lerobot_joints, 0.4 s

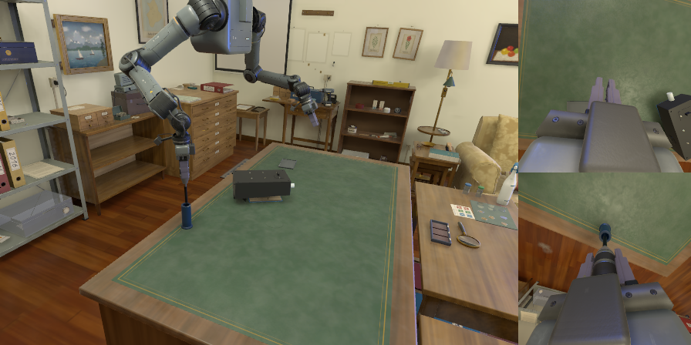R joints -51 24 37 107 -66 -40 13, 97 -489 245, 4 3 -100, 58 -82 0, 37. L joints -20 31 0 112 -34 -53 53, 409 330 304, 50 -1 -87, 0 -100 1, 10. Torso joints 739. Base. Camera 783 -1431 750, -34 85 -40, 92 39 5
{"right_j1.pos": -51.1, "right_j2.pos": 24.4, "right_j3.pos": 36.7, "right_j4.pos": 106.8, "right_j5.pos": -66.3, "right_j6.pos": -40.4, "right_j7.pos": 13.3, "right_grip.pos": 39, "left_j1.pos": -20.1, "left_j2.pos": 30.7, "left_j3.pos": 0.4, "left_j4.pos": 112.2, "left_j5.pos": -34.4, "left_j6.pos": -53.3, "left_j7.pos": 53.0, "left_grip.pos": 10, "t1.pos": 738.8, "forward.pos": 0.0, "left.pos": 0.0, "turn_left.pos": 0.0}

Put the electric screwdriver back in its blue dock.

{"right_j1.pos": -49.7, "right_j2.pos": 24.4, "right_j3.pos": 34.9, "right_j4.pos": 103.8, "right_j5.pos": -63.9, "right_j6.pos": -40.9, "right_j7.pos": 11.2, "right_grip.pos": 29, "left_j1.pos": -20.0, "left_j2.pos": 30.7, "left_j3.pos": 0.4, "left_j4.pos": 112.2, "left_j5.pos": -34.4, "left_j6.pos": -53.3, "left_j7.pos": 53.0, "left_grip.pos": 11, "t1.pos": 738.9, "forward.pos": 0.0, "left.pos": 0.0, "turn_left.pos": 0.0}
